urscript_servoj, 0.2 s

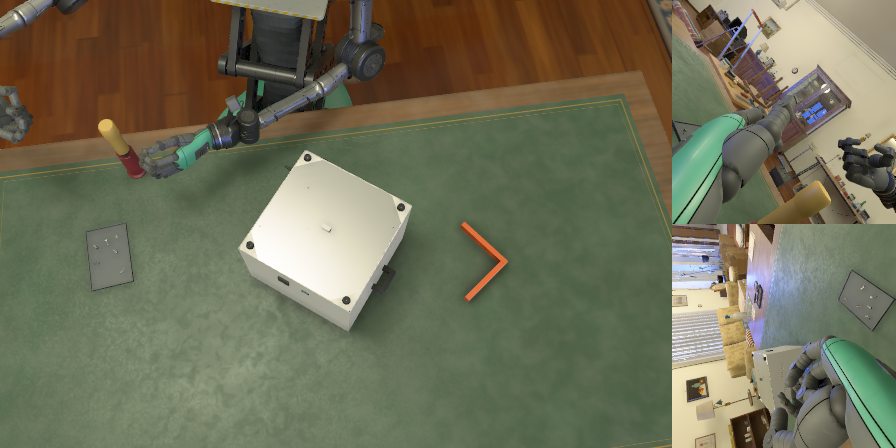R joints 37 45 4 71 119 -89 63, 538 -331 319, -10 95 31, 72 28 -64, 13, tips 18 27 107, 17 66 108, 7 44 74, -10 40 66, -22 39 60. L joints 19 8 -38 96 98 -14 8, 487 -147 196, -1 -99 12, -100 0 -9, 0, tips 64 -95 80, 23 -80 105, 5 -84 111, -13 -78 106, -32 -69 91. Torso joints 243. Base. Camera 1001 383 1296, -35 -8 -93, -22 98 0
servoj([0.6435, 0.7924, 0.0706, 1.2362, 2.0758, -1.5549, 1.0944]) # right
rq_move(221) # right
set_thumb([0.018, 0.027, 0.107]) # right
set_index([0.017, 0.066, 0.108]) # right
set_middle([0.007, 0.044, 0.074]) # right
set_ring([-0.010, 0.040, 0.066]) # right
set_little([-0.022, 0.039, 0.060]) # right
servoj([0.3261, 0.1466, -0.6637, 1.6811, 1.7129, -0.2456, 0.1321]) # left
rq_move(255) # left
set_thumb([0.064, -0.095, 0.080]) # left
set_index([0.023, -0.080, 0.105]) # left
set_middle([0.005, -0.084, 0.111]) # left
set_ring([-0.013, -0.078, 0.106]) # left
set_little([-0.032, -0.069, 0.091]) # left
set_torso([0.243])
set_base([0.000, 0.000, 0.0000])

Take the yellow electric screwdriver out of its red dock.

servoj([0.6428, 0.7919, 0.0708, 1.2342, 2.0760, -1.5558, 1.0927]) # right
set_middle([0.007, 0.043, 0.073]) # right
set_ring([-0.010, 0.041, 0.066]) # right
servoj([0.3744, 0.0946, -0.7112, 1.6101, 1.7247, -0.2050, 0.1058]) # left
set_thumb([0.064, -0.096, 0.080]) # left
set_ring([-0.014, -0.078, 0.105]) # left
